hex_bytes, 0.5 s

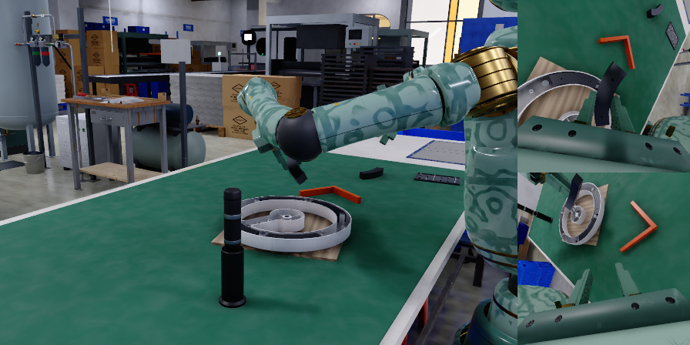R 378 225 1300, -49 74 -45, -15 44 89, 42. L 88 266 1148, 44 82 37, 90 -43 -10, 28. Base. Camera 417, 0 25 97, 100 -1 0

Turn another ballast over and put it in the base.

7C787D7906445324BA9D97545216DEA69561AAAFFF800800800
